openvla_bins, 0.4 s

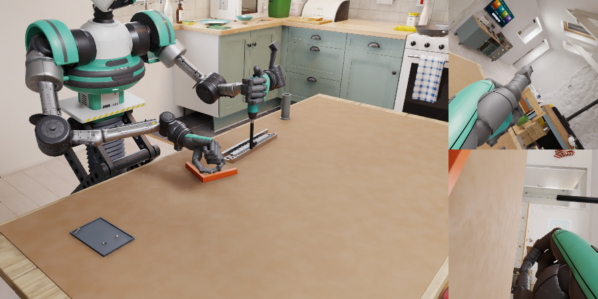R -34 71 1241, 22 84 -50, 98 -21 8, 0, tips 17 40 106, 19 52 108, 7 45 63, -10 43 56, -22 42 51. L 30 -186 1187, -92 11 -38, -40 -36 84, 0, tips 65 -96 79, 21 -46 81, 5 -43 81, -11 -37 78, -29 -51 78. Base. Camera 658, 1 -91 -41

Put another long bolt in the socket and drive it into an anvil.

162 118 145 96 108 120 0 128 128 128 128 128 128 128 128 128 128 128 128 128 128 128 128 128 128 128 128 128 0 128 128 128 128 128 128 128 128 128 128 128 128 128 128 128 128 128 128
